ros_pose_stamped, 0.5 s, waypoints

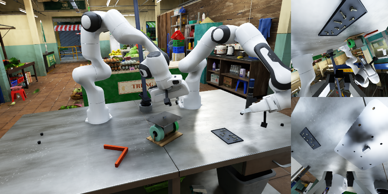R 440 44 201, -1 36 -93, -50 -81 -31, 27. L 543 405 137, -51 -76 -41, 68 -64 36, 15. Camera 1300 -319 541, -92 23 -31, 25 97 -5
right_pose: {position: {x: 0.4404, y: 0.0443, z: 0.2013}, orientation: {x: -0.950, y: 0.251, z: 0.053, w: 0.176}}
right_gripper: {position: 0.0273}
left_pose: {position: {x: 0.5429, y: 0.4054, z: 0.1368}, orientation: {x: 0.805, y: 0.241, z: -0.418, w: 0.347}}
left_gripper: {position: 0.0153}

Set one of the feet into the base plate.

right_pose: {position: {x: 0.4496, y: 0.0859, z: 0.2199}, orientation: {x: -0.940, y: 0.010, z: 0.009, w: 0.341}}
left_pose: {position: {x: 0.5088, y: 0.3318, z: 0.1887}, orientation: {x: 0.705, y: 0.051, z: -0.458, w: 0.539}}
left_gripper: {position: 0.0000}
